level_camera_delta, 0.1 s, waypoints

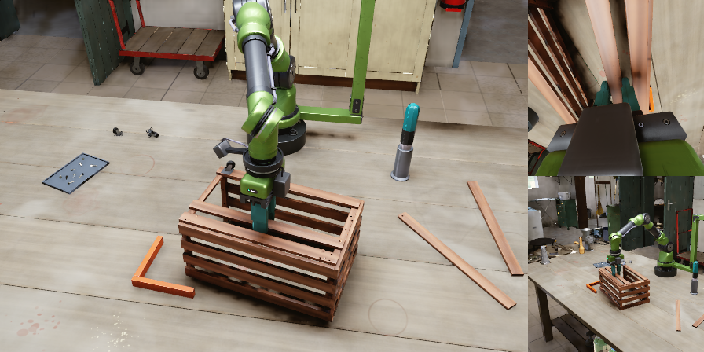R -7 649 707, 0 100 0, -37 0 -93, 23. Camera 805, -1 61 79, 100 1 0

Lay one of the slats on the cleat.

R500503500500499500505
